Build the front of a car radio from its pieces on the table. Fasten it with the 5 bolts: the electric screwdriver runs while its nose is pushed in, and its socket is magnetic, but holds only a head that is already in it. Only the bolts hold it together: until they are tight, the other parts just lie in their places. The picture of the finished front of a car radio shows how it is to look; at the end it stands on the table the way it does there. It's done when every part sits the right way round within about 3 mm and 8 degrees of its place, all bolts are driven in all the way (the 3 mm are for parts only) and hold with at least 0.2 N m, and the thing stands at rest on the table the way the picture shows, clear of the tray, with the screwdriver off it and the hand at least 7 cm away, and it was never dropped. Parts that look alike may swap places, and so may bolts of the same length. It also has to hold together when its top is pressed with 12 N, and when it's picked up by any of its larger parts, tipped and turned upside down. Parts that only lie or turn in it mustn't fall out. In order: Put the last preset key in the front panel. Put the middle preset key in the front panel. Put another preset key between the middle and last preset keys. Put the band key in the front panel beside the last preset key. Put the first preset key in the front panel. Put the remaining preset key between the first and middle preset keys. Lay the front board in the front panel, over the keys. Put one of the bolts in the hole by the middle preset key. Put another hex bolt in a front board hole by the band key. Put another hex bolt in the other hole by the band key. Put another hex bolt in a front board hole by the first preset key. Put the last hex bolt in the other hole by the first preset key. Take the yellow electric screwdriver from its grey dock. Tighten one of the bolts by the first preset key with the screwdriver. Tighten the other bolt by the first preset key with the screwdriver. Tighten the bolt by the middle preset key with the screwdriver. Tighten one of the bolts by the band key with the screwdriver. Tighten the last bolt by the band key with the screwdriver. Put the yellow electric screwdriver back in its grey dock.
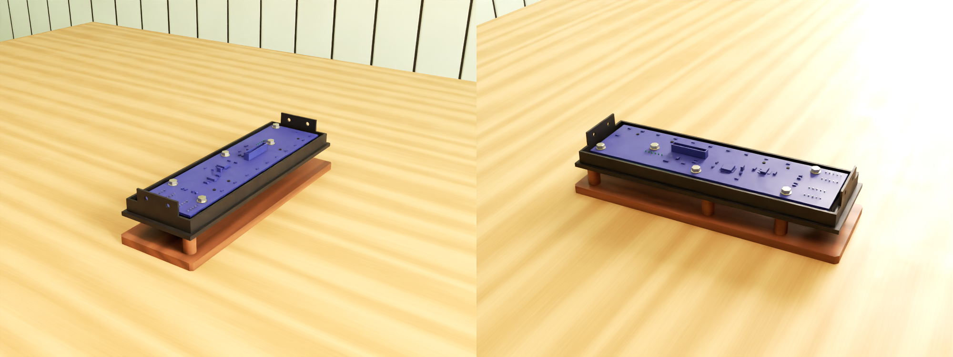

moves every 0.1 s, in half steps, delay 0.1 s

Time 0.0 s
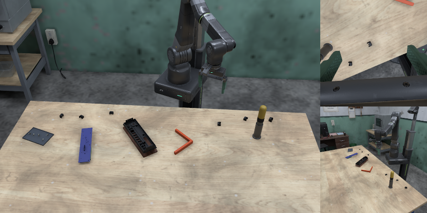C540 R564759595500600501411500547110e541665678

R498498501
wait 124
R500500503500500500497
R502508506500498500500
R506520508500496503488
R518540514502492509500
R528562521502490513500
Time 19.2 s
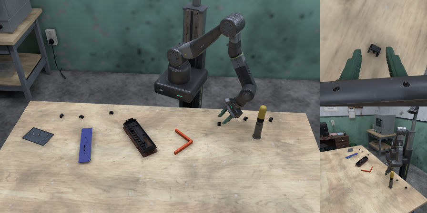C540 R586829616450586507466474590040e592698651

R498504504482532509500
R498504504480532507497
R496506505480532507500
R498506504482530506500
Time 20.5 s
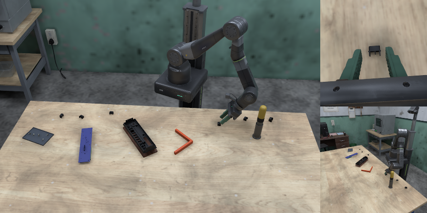C540 R586831617443582508514500599039e596703650

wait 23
R498502501
R497504500
R496508501
R496516501
R496520501
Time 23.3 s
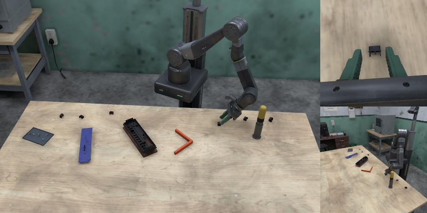C540 R585832617443582508514500599039e596703650

R496522501
R496518501
R496512501
R497506502
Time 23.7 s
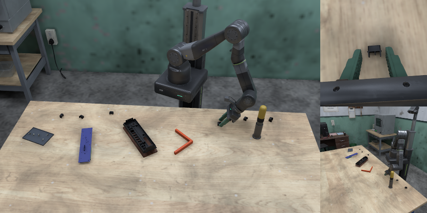C540 R585837617443582508514500599039e598707648

hold
R498500501500502500500
R498500501500502500461
hold
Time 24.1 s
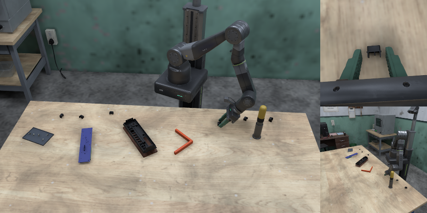C540 R585838617443582508514500599039e598707648

hold
hold
hold
hold
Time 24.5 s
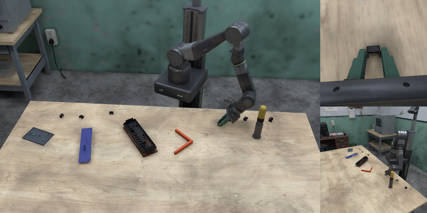C540 R585838617443582508515500599024e598707648

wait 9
R497498500
R497494500
R498488501502500499500
R498482501506498495500
R498480501511498492500
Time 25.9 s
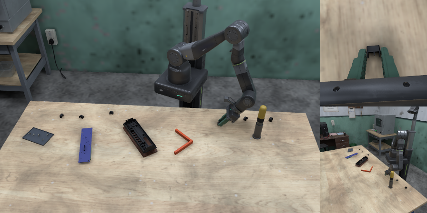C540 R584837617444582509515500599024e597706648

R498484501519498486500
R500486500524496479500
R499488498526494475500
R498490501526494475500
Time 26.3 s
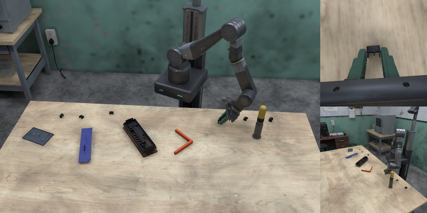C540 R584833617452586519512485598024e592702646

R498492501525494474500
R498492501523494470500
R498492501522492469500
R498492501520492470500
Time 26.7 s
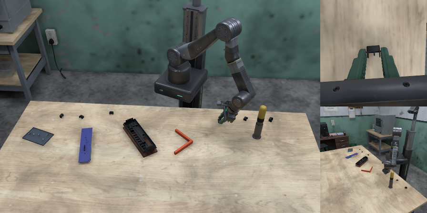C540 R585832617469589533502466594024e584700642

R498494501517494470500
R498496501516494468500
R498496501515492466500
R498496501514492465500
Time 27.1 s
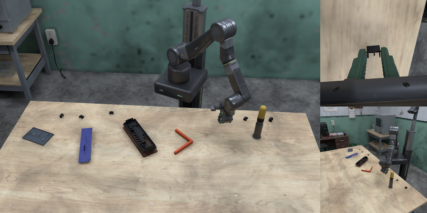C540 R585830617488589544487454588024e577698637

R498498501511494464500
R498500501508494464500
R498500501507496462500
R498500501505496464500
